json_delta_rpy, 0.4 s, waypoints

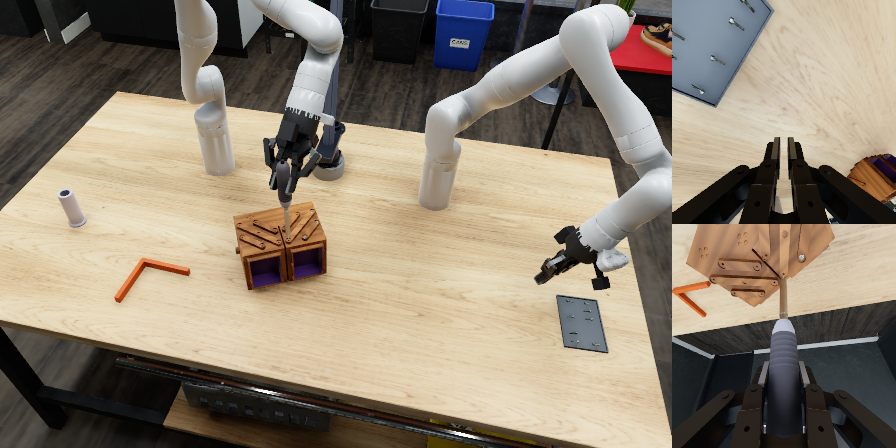R 436 8 321, 63 -14 -76, 23 97 1, 29. L 384 598 113, 1 -41 -91, 65 -69 32, 8. Camera 1250 296 1046, -69 -15 -70, -22 98 1

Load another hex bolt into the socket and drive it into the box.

{"right": {"position": {"x": -0.1, "y": -0.1, "z": 0.7}, "grip": 0.00}, "left": {"position": {"x": -2.5, "y": 69.1, "z": -18.0}, "rotation": {"roll": 13.8, "pitch": 5.2, "yaw": 26.3}, "grip": 0.11}}
